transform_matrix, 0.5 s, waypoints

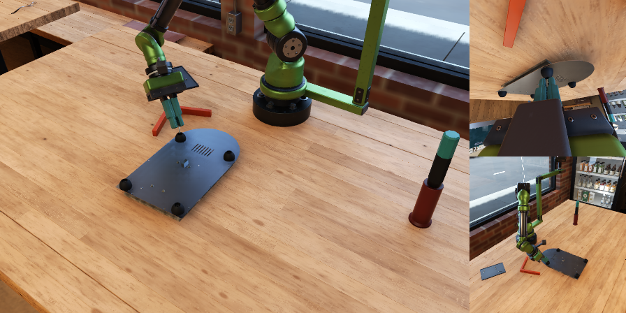R 297 -139 69, 27 57 -78, -90 43 0, 6. Camera 968 527 720, -63 -45 -63, -58 81 0
matrix: -0.338 -0.901 0.272 0.297 -0.701 0.434 0.566 -0.139 -0.627 0.000 -0.779 0.069; gripper: 0.006

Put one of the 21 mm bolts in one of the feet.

matrix: -0.338 -0.901 0.272 0.297 -0.701 0.434 0.566 -0.139 -0.627 0.001 -0.779 0.064; gripper: 0.000
